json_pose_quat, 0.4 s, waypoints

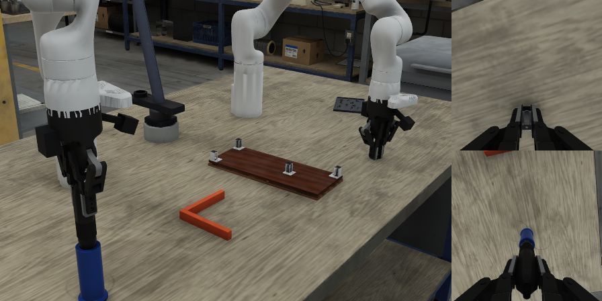R 439 -587 187, 0 1 -100, 98 -21 0, 28. L 541 254 26, -1 0 -100, -31 -95 0, 12. Camera 1074 -1027 571, -58 72 -38, 77 63 1
{"right": {"position": [0.439, -0.587, 0.187], "rotation": [0.001, -0.778, -0.628, -0.003], "gripper": 0.028}, "left": {"position": [0.541, 0.254, 0.026], "rotation": [0.001, -0.988, 0.155, 0.004], "gripper": 0.012}}

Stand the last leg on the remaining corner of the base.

{"right": {"position": [0.439, -0.587, 0.188], "gripper": 0.000}, "left": {"position": [0.541, 0.254, 0.029], "rotation": [0.001, -0.988, 0.154, 0.003], "gripper": 0.000}}
